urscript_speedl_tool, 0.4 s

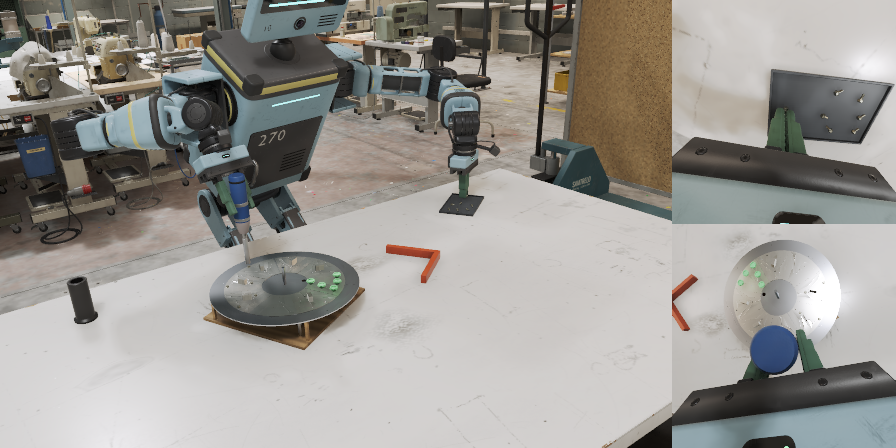R -227 449 1176, 34 87 -37, -74 0 -67, 34. L 340 628 1654, 0 100 -1, -52 0 -86, 2. Base. Camera 645, -2 39 92, 100 6 0

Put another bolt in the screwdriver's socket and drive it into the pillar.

speedl(in_tool([0.068, -0.037, -0.104, 0.00, 0.00, 0.00]), a=5) # right
rq_move(255) # right
speedl(in_tool([-0.017, 0.077, -0.084, -0.30, -0.05, 0.46]), a=5) # left
rq_move(255) # left
set_base([0.000, 0.000, 0.000])
